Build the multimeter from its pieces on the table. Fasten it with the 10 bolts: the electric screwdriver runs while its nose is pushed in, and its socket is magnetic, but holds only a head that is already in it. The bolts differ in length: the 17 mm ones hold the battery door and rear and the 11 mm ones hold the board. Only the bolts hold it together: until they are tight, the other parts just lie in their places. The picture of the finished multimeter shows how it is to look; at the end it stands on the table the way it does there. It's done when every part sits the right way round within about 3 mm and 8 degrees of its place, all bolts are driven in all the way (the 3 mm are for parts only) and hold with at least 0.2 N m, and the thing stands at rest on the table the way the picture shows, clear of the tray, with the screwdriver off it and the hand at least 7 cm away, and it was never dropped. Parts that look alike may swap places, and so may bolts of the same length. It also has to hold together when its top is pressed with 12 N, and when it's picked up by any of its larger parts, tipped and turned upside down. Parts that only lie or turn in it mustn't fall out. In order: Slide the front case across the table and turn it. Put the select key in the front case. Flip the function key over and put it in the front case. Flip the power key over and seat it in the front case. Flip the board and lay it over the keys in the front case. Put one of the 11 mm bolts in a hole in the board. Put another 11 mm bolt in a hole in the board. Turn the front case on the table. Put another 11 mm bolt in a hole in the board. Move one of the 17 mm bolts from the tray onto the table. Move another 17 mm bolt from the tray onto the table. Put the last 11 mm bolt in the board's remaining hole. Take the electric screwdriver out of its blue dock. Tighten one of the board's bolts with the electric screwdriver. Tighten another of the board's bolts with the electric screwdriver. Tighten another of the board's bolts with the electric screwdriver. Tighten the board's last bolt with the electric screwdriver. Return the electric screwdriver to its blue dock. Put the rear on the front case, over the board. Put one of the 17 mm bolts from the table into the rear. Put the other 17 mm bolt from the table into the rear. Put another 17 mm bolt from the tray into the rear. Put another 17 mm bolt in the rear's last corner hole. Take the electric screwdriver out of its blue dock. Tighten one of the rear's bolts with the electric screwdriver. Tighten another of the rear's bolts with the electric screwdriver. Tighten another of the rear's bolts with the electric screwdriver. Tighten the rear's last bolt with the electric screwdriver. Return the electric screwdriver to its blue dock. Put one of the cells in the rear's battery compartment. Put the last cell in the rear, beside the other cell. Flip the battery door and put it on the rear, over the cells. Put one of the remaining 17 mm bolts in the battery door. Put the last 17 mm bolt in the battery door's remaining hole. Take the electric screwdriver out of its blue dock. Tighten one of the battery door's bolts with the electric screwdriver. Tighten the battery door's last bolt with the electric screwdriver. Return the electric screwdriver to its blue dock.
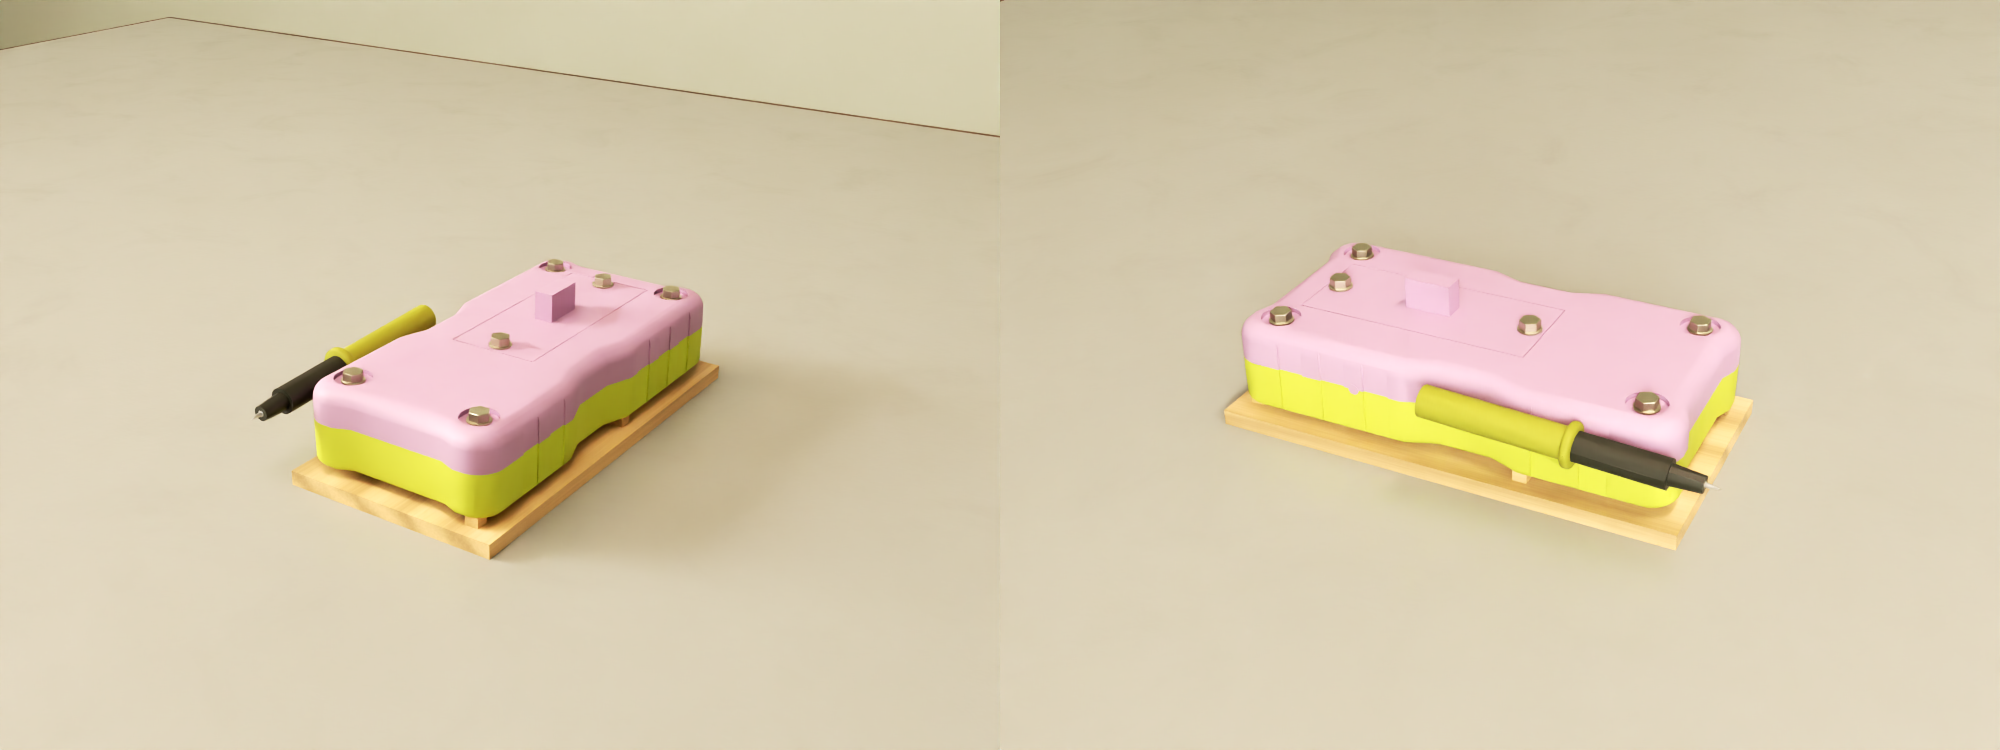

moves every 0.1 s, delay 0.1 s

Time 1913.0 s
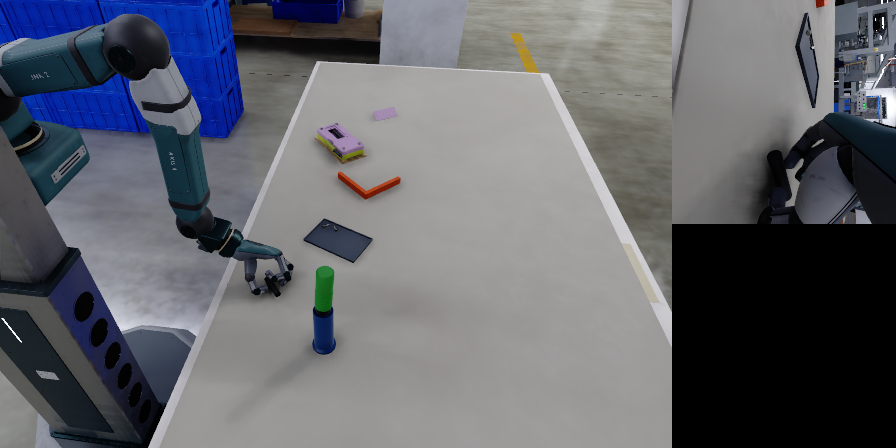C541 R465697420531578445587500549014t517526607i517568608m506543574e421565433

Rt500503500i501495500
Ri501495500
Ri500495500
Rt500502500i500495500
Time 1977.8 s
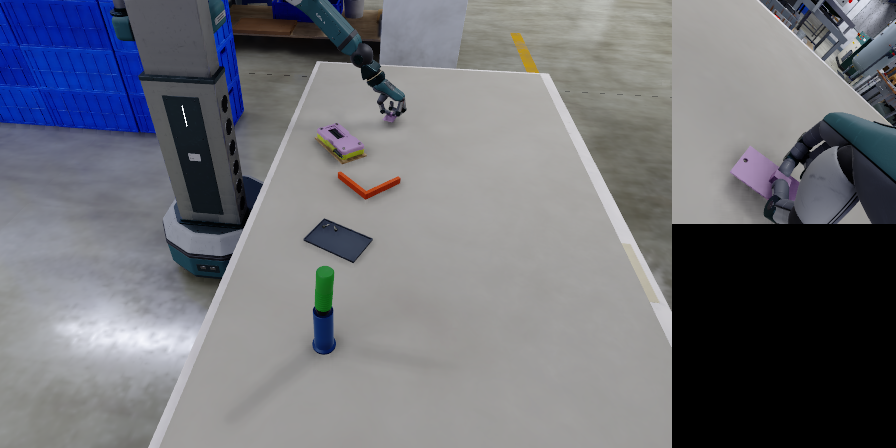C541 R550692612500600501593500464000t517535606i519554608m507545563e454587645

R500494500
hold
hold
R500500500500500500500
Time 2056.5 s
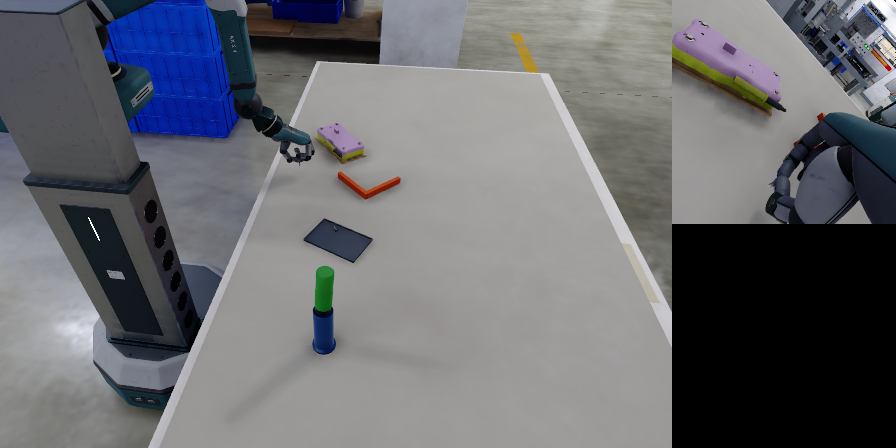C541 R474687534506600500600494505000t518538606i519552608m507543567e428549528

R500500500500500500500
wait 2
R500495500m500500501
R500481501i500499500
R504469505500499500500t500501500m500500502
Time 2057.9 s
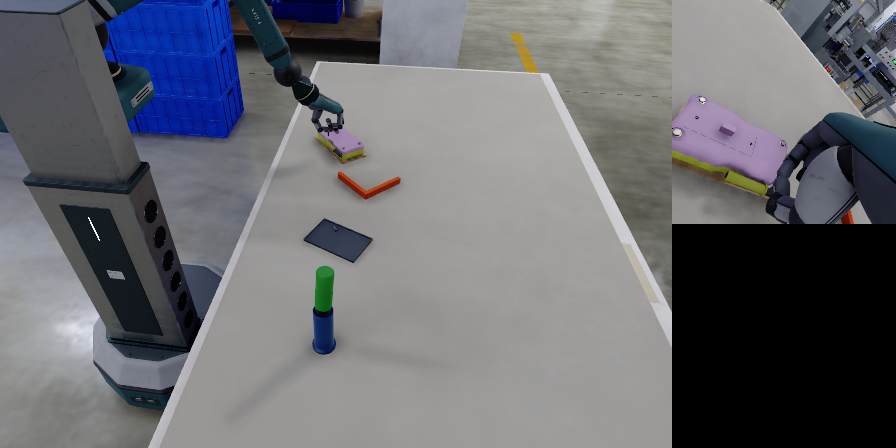C541 R498675558500600500598500520000t517538606i519552608m506543571e425546539

R525511528500496500500
R514517516500498500500
R506512507500499500500
hold
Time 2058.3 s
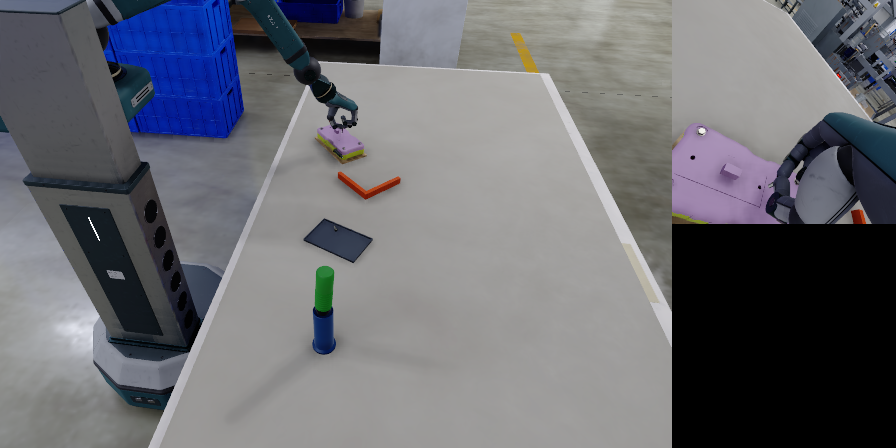C541 R507679568498600500597502524000t517538606i519552608m507543571e429555544

hold
R499500500
Rm500500501
hold
hold
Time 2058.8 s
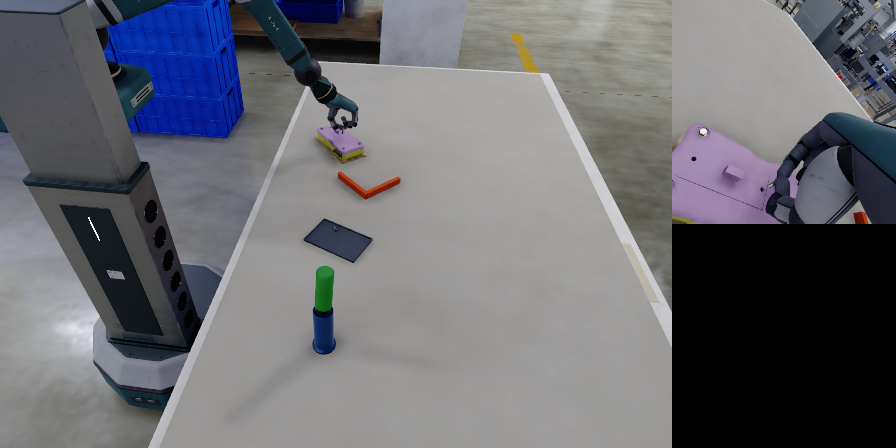C541 R507680568498600500597502525000t517538606i519552608m507543571e429556544

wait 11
R500501500
R501506500
R502511500
R501509500
R500504499
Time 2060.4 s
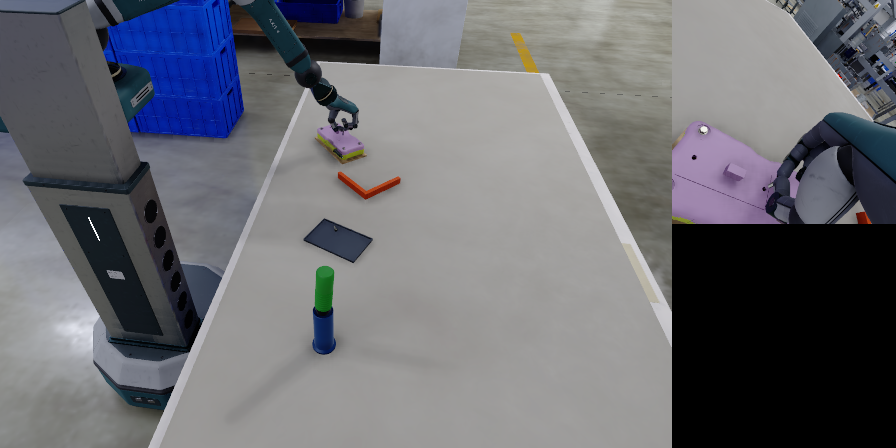C541 R507681568498600500597502525000t517538606i519552608m507543572e430558545

hold
hold
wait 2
R500500501
hold
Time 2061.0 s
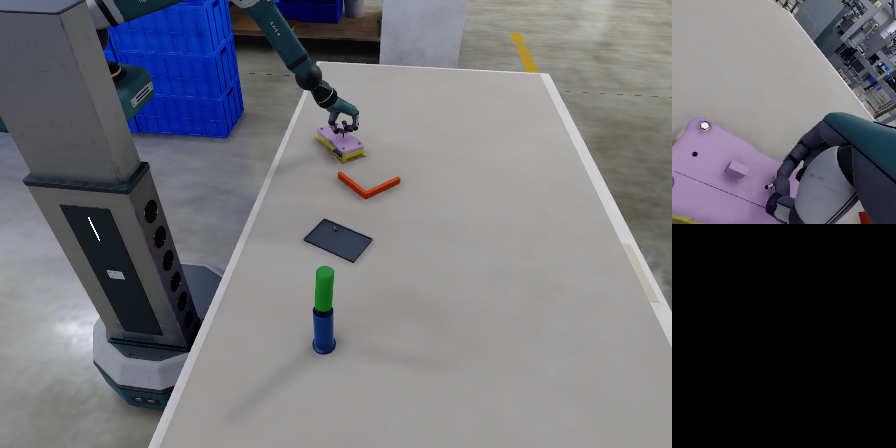C541 R508683568498600500597502525000t517538606i519552608m507543572e430559544

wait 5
R499500500
hold
hold
hold
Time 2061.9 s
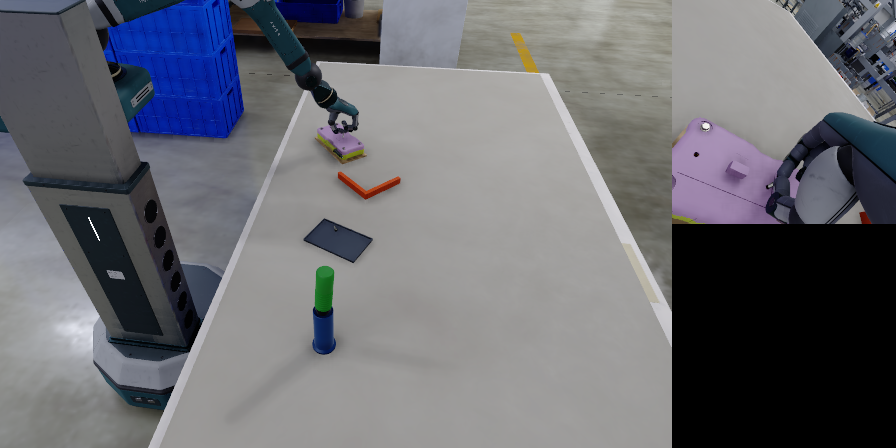C541 R508683568498600500597502525000t517538606i519552608m507543572e430559545

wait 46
R500501500
hold
R500501500
hold
hold
hold
hold
hold
R500501500
R500502500
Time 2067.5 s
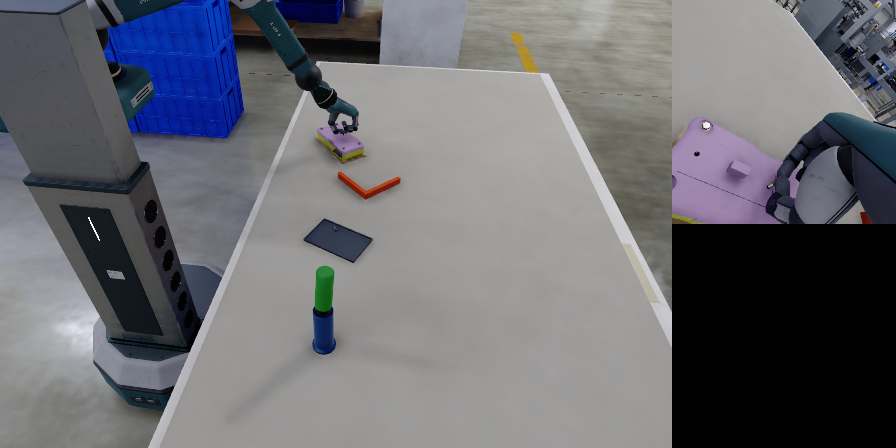C541 R508684568498600500597502525000t517538606i519552608m507543572e430560545

R500502500
hold
hold
hold
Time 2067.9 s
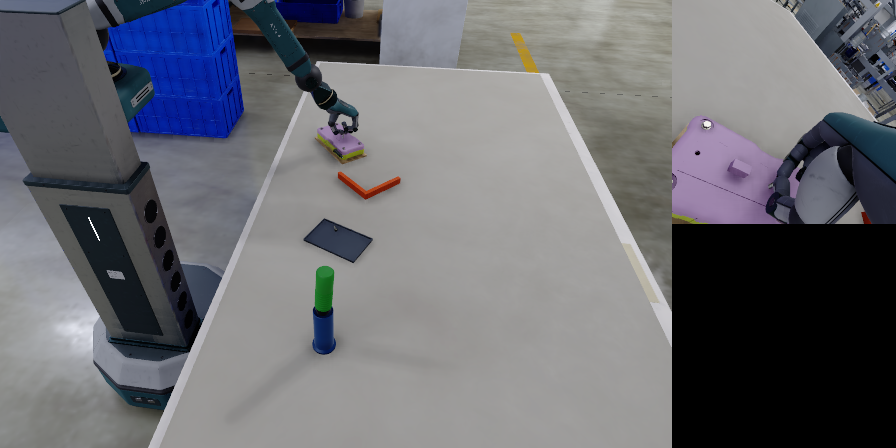C541 R508684568498600500597502525000t517538606i519552608m507543572e431560545

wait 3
R500501500
R500502500
hold
hold
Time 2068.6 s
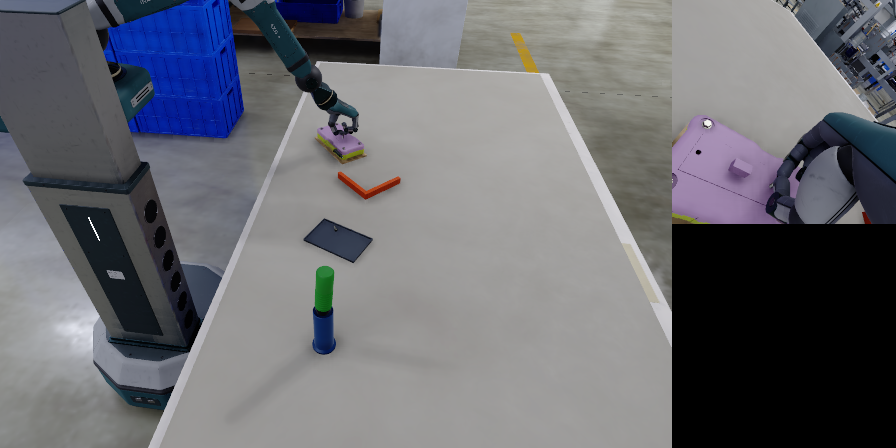C541 R508685568498600500597502525000t517538606i519552608m507543572e431560545

Ri500499499
hold
hold
hold
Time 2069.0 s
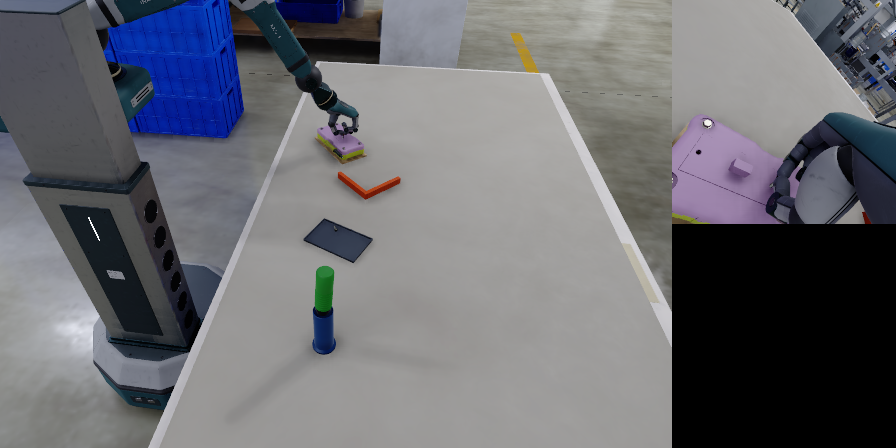C541 R508685568498600500597502525000t517538606i519552608m507543572e431561545

Ri500501500
Rt501500500
Rt500498500i500503500
Rt500497500i500503500
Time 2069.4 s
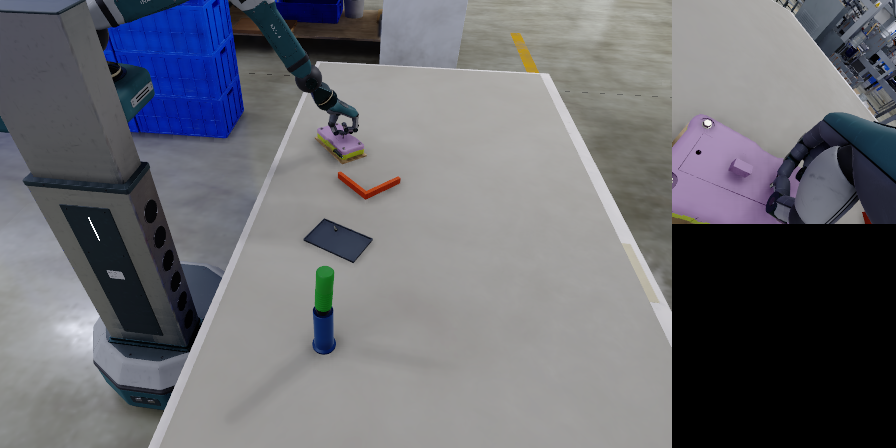C541 R508685568498600500597502525000t518538606i519553608m507543572e431561545

Rt499498500i499504500
Rt500501500m500500501
Rt500499500i499503500m500500502
Ri500502500
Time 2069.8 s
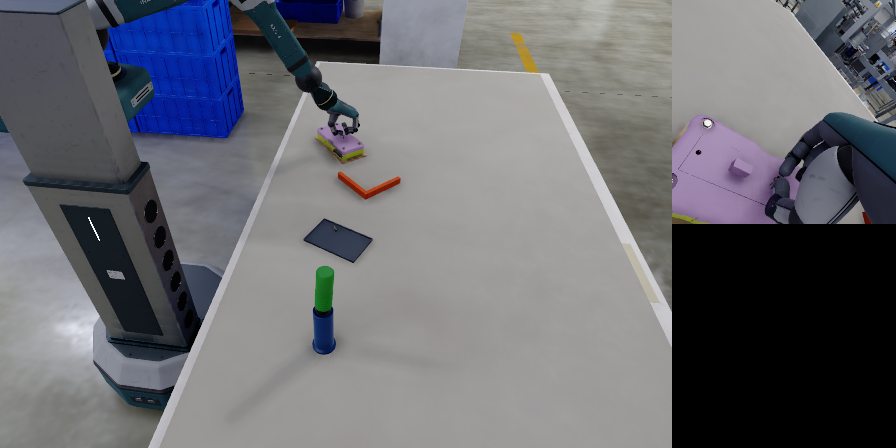C541 R508685568498600500597502525000t517537606i518557608m507543573e431561545

Rt500497500i500503500
hold
R500497500
R500490500
R500483500
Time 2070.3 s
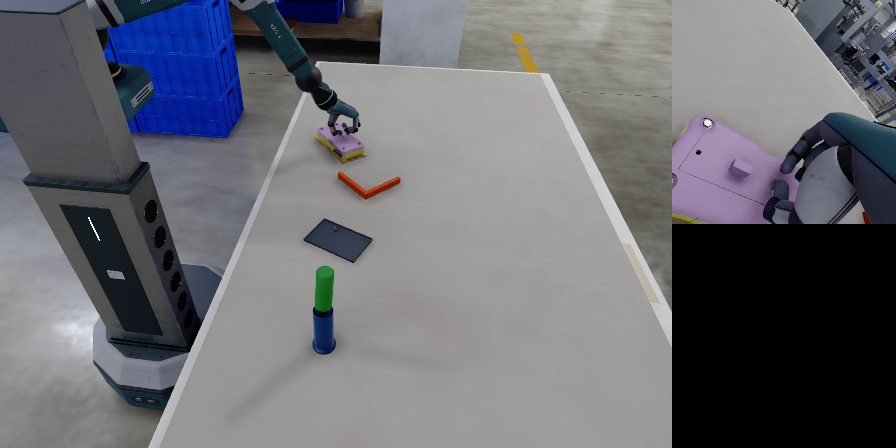C541 R508684568498600500597502525003t517534606i518560608m507543574e431560545

R499477499500500499500
R499478499
R500486500500500499500
hold
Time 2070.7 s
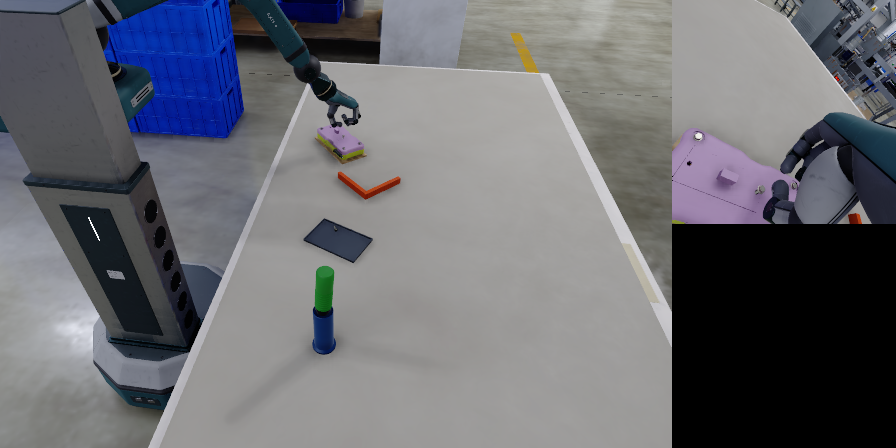C541 R508677568499600500597501525003t517534606i518560608m507543574e428554544

hold
hold
hold
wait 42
R500500498
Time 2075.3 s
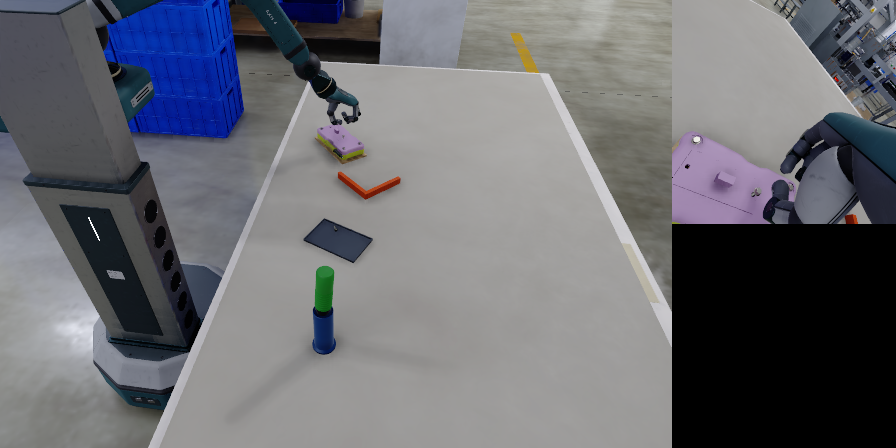C541 R508675568500600500597500525003t517534606i518560608m507543574e428553544

R499502486500502500500
R498504471500504500500
R497505458499506500500
R496506452499507500500
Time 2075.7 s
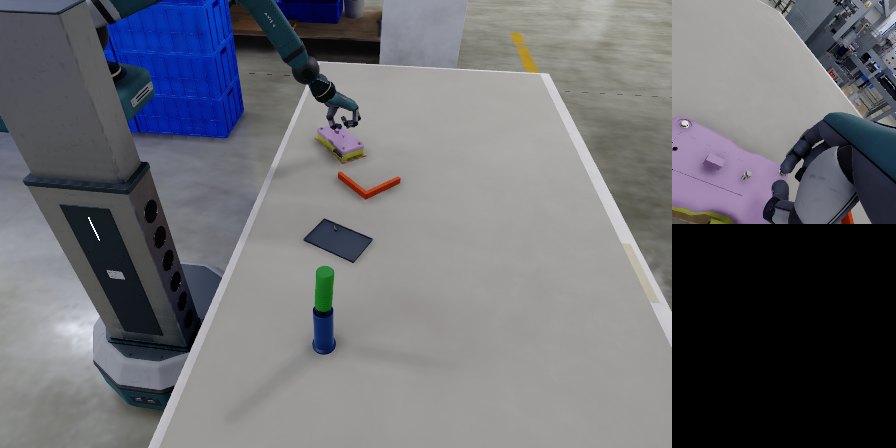C541 R507676560500600500598500521003t517534606i518560608m507543574e428553541

R496506448499508499500
R496506447499508499500
R496506447498507500500
R496506448498507500500
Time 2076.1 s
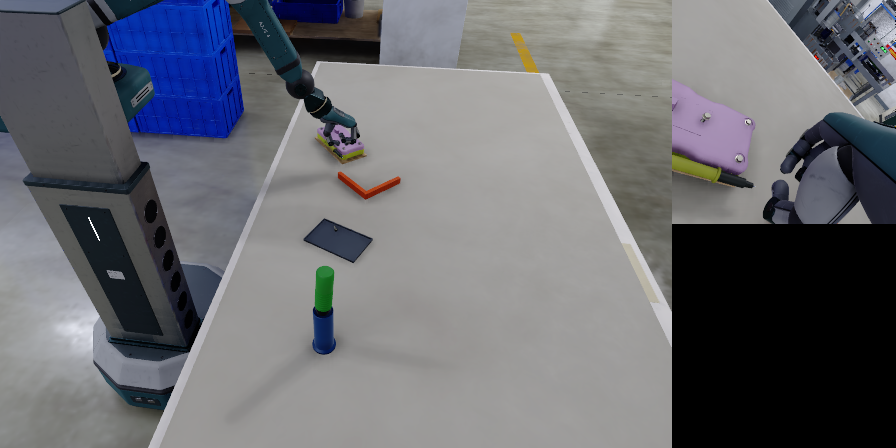C541 R505679540501600498600499510003t517534606i518560608m507543574e429552532

R496506448499508500500
R496506448499508500500t500499501i499501500
R495506446498508500500
R495506446498508500500t500499500i500501500
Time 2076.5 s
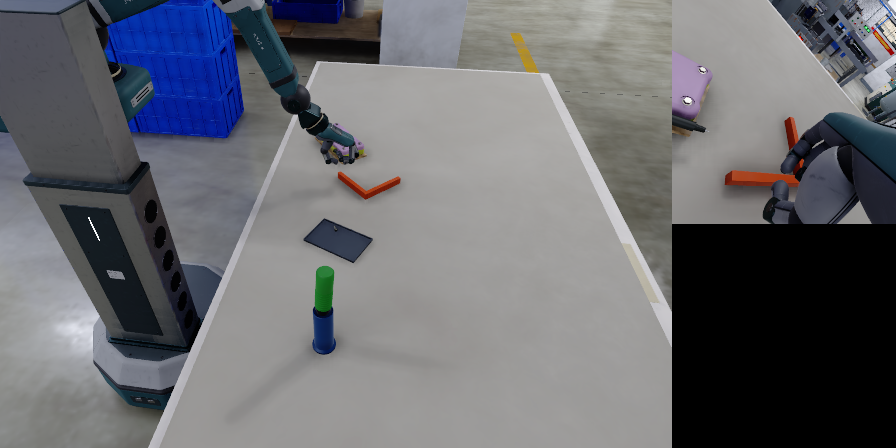C541 R503681519500600496600500499004t517533606i518561608m507543574e430552521

R495506446498508500500
R496506446498508501500
R496505446498508501500
R496505446499508500500
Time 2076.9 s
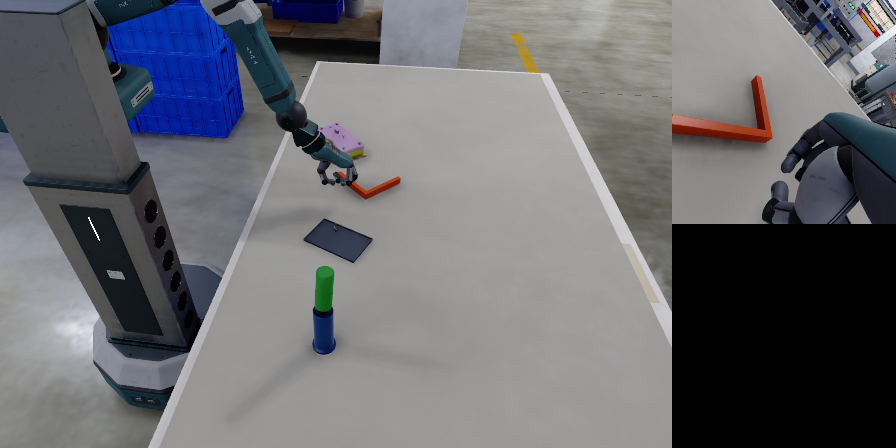C541 R501684500499600494599500489005t517533606i518561608m507543574e429554510

R495506447499508500500
R495506448498507500500t501499500
R496505454498506500500
R497504464499505500500t500499500
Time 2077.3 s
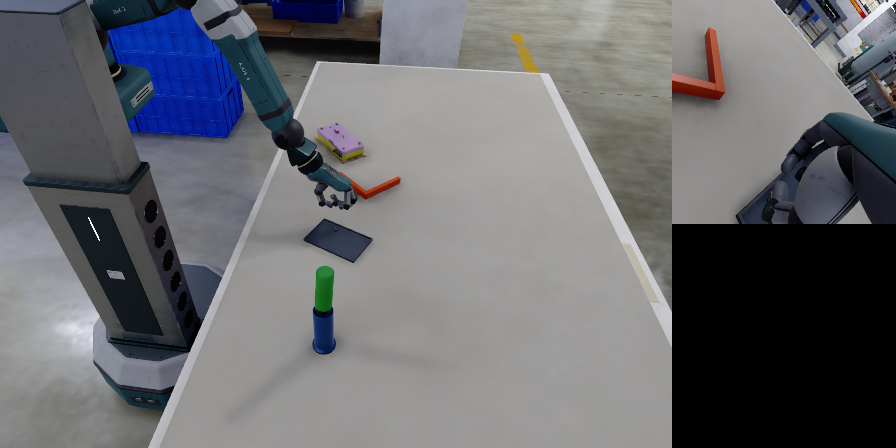C541 R500686478498600493597500478005t517533606i518561608m507543574e428558499

R498502479
hold
hold
hold
